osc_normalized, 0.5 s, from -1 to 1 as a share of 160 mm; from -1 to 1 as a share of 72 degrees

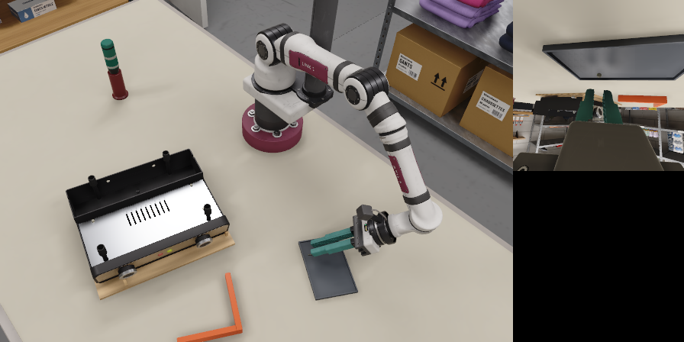R 203 365 41, 57 -59 -58, 72 69 0, 12. Camera 691 695 970, -44 -48 -76, -75 66 1

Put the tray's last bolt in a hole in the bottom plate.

[-0.005, 0.002, -0.074, -0.006, -0.009, -0.002, 0.70]
